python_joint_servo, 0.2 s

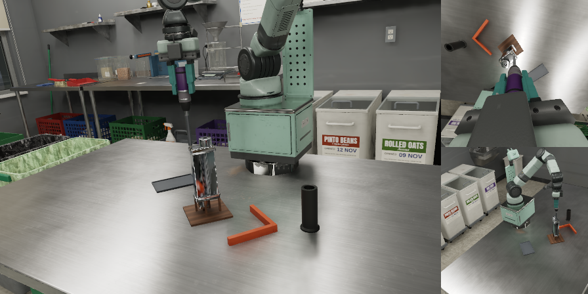R joints -55 47 -89 108 -132 -78 111, 422 -50 359, 0 0 -100, 36 -93 0, 32. Camera 1164 505 480, -81 -50 -29, -50 86 -9
arm.servo_j([-0.959, 0.822, -1.553, 1.876, -2.299, -1.354, 1.943])
arm.gripper.move(0.032)

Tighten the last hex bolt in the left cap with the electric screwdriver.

arm.servo_j([-0.957, 0.826, -1.547, 1.883, -2.292, -1.345, 1.940])
arm.gripper.move(0.022)
